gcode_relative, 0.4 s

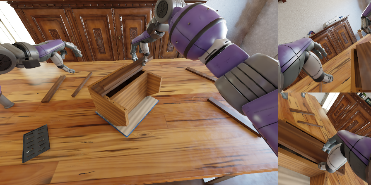R 640 99 279, -1 1 -100, 53 85 1, 30, tips 14 23 124, 23 68 125, 7 68 125, -10 43 56. L 538 351 302, 52 -13 -85, -85 0 -52, 59, tips 15 -10 124, 24 -84 125, 6 -84 125, -10 -40 66. Base. Head 11 43. Camera 181 15 516, 72 14 -68, 18 -98 0

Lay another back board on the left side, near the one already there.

T1 G91 G1 X-0.5 Y-3.8 Z-44.0 A2.3 B3.4 C0.5 S15.5
T1 M100 (thumb) 1.1 0.5 0.0
T2 G91 G1 X0.0 Y0.0 Z0.0 A0.0 B0.0 C0.0 S59.5
